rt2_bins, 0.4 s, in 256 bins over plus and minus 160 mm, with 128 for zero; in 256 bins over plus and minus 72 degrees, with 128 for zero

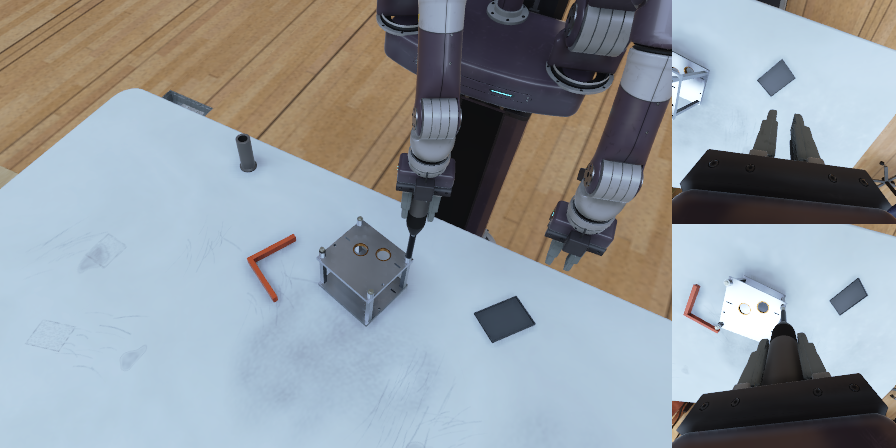R 447 31 1073, 5 2 -100, -35 94 0, 38. L 402 295 1049, 0 0 -100, -7 100 0, 22. Base. Camera 1037 190 1863, -50 -29 -81, -49 87 0

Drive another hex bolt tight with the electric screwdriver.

0 128 128 128 128 128 128 255 128 128 128 128 128 128 196 128 128 128
